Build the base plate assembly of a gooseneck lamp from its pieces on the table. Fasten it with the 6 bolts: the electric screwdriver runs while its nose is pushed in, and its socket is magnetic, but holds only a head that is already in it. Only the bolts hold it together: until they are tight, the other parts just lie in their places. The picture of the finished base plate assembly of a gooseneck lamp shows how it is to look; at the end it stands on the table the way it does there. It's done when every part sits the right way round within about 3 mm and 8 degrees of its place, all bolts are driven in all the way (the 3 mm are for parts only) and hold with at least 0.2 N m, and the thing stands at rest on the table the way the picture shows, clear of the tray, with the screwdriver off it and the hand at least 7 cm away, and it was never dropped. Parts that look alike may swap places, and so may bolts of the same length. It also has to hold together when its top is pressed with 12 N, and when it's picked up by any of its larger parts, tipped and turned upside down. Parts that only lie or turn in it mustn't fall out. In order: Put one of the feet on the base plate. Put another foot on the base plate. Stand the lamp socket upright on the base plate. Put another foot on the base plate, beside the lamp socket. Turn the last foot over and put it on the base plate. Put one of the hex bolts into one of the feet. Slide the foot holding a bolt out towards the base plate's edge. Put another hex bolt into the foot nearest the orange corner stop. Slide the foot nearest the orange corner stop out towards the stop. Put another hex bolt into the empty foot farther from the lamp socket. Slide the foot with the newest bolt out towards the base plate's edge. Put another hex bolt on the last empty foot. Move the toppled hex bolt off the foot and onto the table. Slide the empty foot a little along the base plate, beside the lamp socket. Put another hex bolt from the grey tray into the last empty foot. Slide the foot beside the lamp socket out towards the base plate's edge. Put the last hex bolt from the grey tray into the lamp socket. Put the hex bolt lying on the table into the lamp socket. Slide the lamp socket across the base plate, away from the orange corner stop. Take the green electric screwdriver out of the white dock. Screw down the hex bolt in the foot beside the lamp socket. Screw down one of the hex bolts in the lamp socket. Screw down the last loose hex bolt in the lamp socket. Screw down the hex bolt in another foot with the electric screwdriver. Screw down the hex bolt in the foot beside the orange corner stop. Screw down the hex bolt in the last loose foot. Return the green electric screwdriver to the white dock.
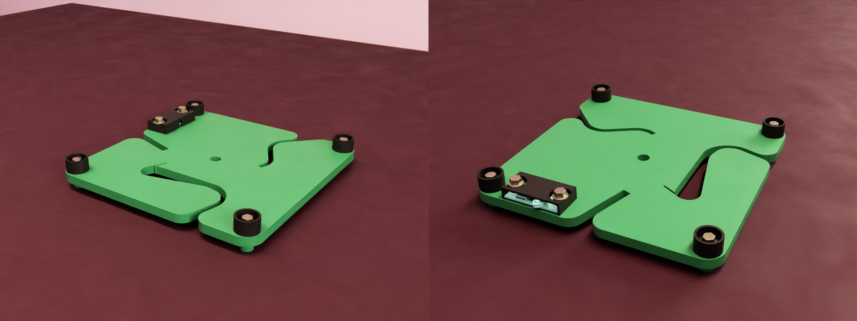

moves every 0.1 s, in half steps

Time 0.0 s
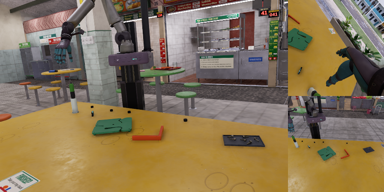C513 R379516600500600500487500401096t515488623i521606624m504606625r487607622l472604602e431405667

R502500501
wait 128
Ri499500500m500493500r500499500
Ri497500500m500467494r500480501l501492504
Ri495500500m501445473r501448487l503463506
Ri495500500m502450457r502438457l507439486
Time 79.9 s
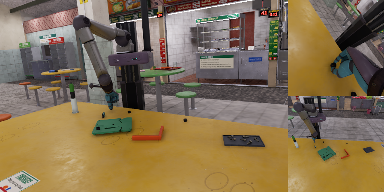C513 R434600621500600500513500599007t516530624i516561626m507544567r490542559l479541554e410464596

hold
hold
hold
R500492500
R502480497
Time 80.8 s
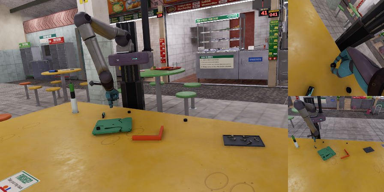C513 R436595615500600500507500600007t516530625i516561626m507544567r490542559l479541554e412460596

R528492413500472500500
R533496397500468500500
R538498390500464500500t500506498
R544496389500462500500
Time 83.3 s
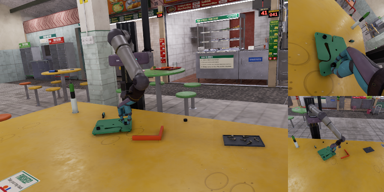C513 R467596528501600500421500561007t515531624i516561626m507544567r490542559l479541554e461489575

hold
Rt501506499
hold
hold
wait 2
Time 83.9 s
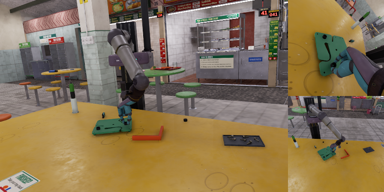C513 R467596529501600500421500561007t515531624i516561626m507544567r490542559l479541554e461489575

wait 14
R499502502
R499510504
R501516503
R501516503
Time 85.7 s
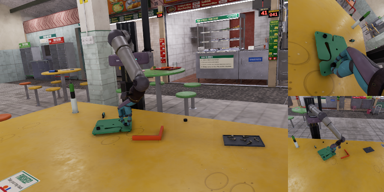C513 R467597529501600500421500561007t515531624i516561626m507544567r490542559l479541554e461490575

R502512501
hold
hold
hold
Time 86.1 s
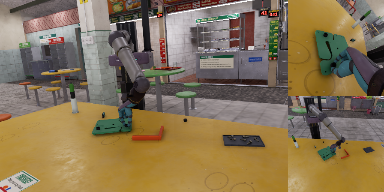C513 R467599529501600500421500561007t515531624i516561626m507544567r490542559l479541554e462492575

Rt500503499i500497499
Rt500501500i500499500
Rt500498500i500502500
Rt500496500i500504500
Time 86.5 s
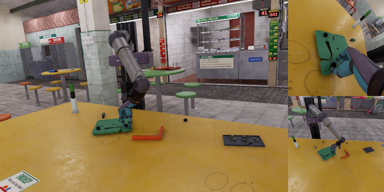C513 R467599529501600500421500561009t515529625i516563626m507544567r490542559l479541554e462492575

Rt500491500i500510500m500500502r500500501l500500501
Rm500499503r500500502l500498503
Rt500495500m500500505
Rt500499500m500500505r500500502l501498503
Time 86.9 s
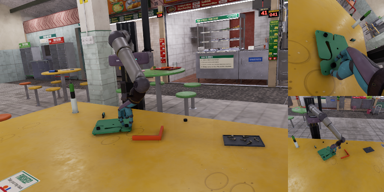C513 R467599529501600500421500561021t515522625i516572626m507543570r490541561l478539556e462492575

Rr500500502l500500502
Rr500500502l500500502
Rr500500502
hold
Rr500499501
Rr500499501
Rm500500501r500499501
hold
Rr500500501
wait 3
